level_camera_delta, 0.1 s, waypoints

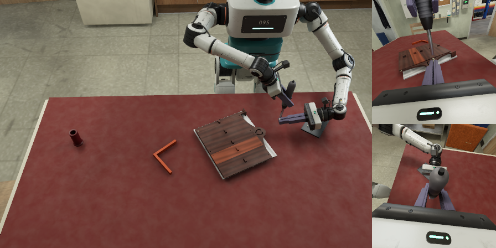R 439 1008 902, 64 76 -1, -2 0 -100, 31. L 437 1151 902, -97 24 0, 0 0 100, 2. Base. Camera 1235, -1 79 61, 100 2 0

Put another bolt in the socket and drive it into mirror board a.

R500506500500500500469 L499500501500499499502 B500500500
